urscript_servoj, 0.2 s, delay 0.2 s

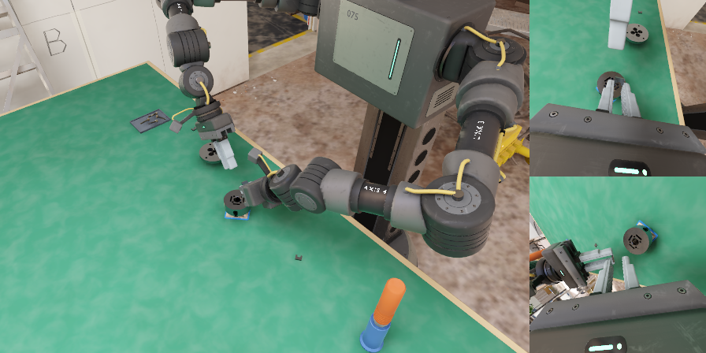R joints 98 33 -108 108 -41 10 -11, 507 -69 156, 0 58 -82, 0 -82 -58, 18. L joints 80 30 -99 104 -31 5 -114, 497 -8 112, -1 -77 -64, -100 7 -6, 15. Torso joints 683. Base. Camera 885 548 827, -44 -56 -71, -78 62 0
servoj([1.7117, 0.5696, -1.8765, 1.8937, -0.7150, 0.1773, -0.1902]) # right
rq_move(213) # right
servoj([1.4031, 0.5199, -1.7211, 1.8163, -0.5428, 0.0933, -1.9953]) # left
rq_move(221) # left
set_torso([0.683])
set_base([0.000, 0.000, 0.0000])

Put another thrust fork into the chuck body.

servoj([1.7113, 0.5690, -1.8765, 1.8929, -0.7146, 0.1779, -0.1906]) # right
servoj([1.3546, 0.4959, -1.6807, 1.7659, -0.4919, 0.1160, -1.9396]) # left
rq_move(237) # left
set_base([0.000, 0.000, 0.0003])
